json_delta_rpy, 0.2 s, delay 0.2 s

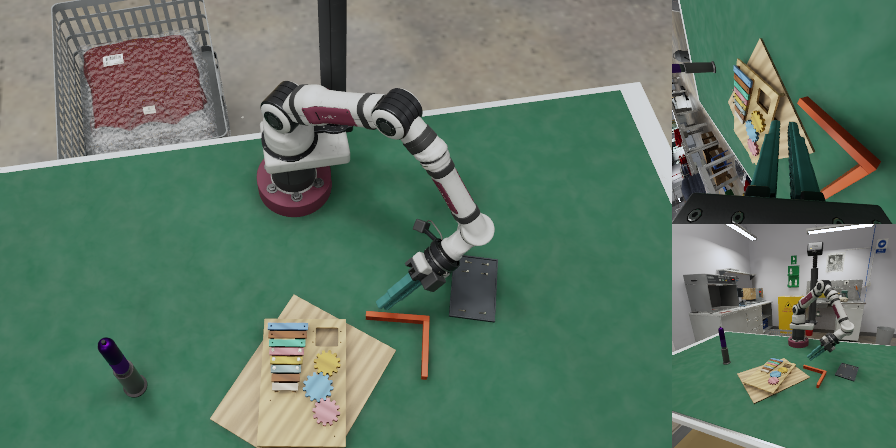R 360 140 82, 20 -71 -67, -6 68 -73, 9. Camera 978 -49 1504, -50 7 -87, 16 99 -1

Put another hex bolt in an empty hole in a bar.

{"arm": {"position": {"x": -7.0, "y": 21.1, "z": -1.5}, "rotation": {"roll": 6.1, "pitch": -5.6, "yaw": -9.5}, "grip": 0.13}}
